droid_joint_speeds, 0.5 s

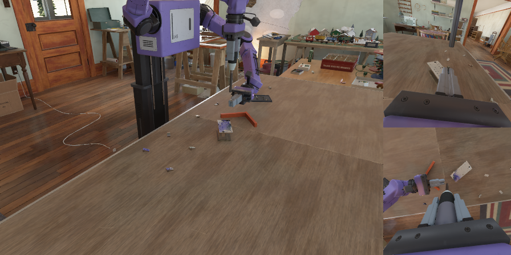R joints 144 29 39 103 -24 -80 -114, 488 -166 311, 0 0 -100, 2 -100 0, 34. L joints 64 17 77 69 18 -43 64, 488 -141 105, -4 -99 -15, -100 5 -4, 2. Torso joints 774. Base. Camera 942 -1136 524, -50 74 -45, 83 55 0

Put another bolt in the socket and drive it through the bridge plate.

[0.00, 0.00, 0.00, 0.00, 0.00, 0.00, 0.00, 0.74, -0.04, -0.03, 0.04, -0.02, 0.03, 0.04, -0.02, 1.00, 0.000, 0.000, 0.000, 0.000]
